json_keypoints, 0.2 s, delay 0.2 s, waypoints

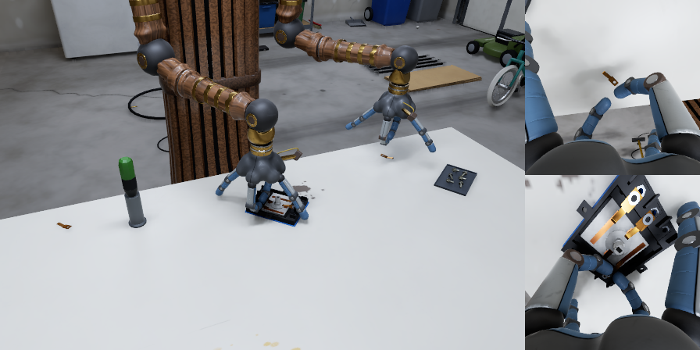R 489 -26 15, 0 -1 -100, 71 -70 0, 7, tips 0 -13 162, 132 0 168, 0 14 163, -132 0 168. L 364 484 60, 0 0 -100, 59 -81 0, 15, tips 0 17 162, 146 0 157, 0 -17 163, -143 0 160. Base. Camera 1364 -362 745, -77 30 -56, 36 93 1
{"right": {"points": [489.3, -24.9, 135.0, 479.1, -16.0, 15.0, 498.6, -35.1, 15.0], "thumb": [0.0, -12.8, 162.1], "index": [132.2, 0.0, 168.3], "middle": [0.2, 14.0, 162.5], "ring": [-131.9, 0.1, 168.2]}, "left": {"points": [364.7, 484.0, 180.2, 374.6, 470.1, 60.1, 354.2, 498.2, 60.2], "thumb": [0.0, 17.3, 162.5], "index": [145.5, 0.1, 157.3], "middle": [0.4, -17.0, 163.0], "ring": [-143.2, -0.3, 160.1]}, "base": [0.0, 0.0, 0.000]}

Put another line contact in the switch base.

{"right": {"points": [489.3, -25.8, 134.6, 477.3, -14.1, 14.7, 500.4, -37.2, 14.5], "thumb": [0.0, -16.4, 161.7], "index": [132.3, 0.0, 168.2], "middle": [0.2, 14.9, 162.2], "ring": [-131.5, 0.1, 168.9]}, "left": {"points": [364.6, 483.8, 180.4, 374.6, 470.4, 60.3, 354.2, 498.3, 60.5], "thumb": [0.0, 17.4, 162.5], "index": [145.6, 0.1, 157.2], "middle": [0.4, -17.3, 163.2], "ring": [-147.0, -0.3, 156.4]}, "base": [0.2, 0.5, -0.001]}
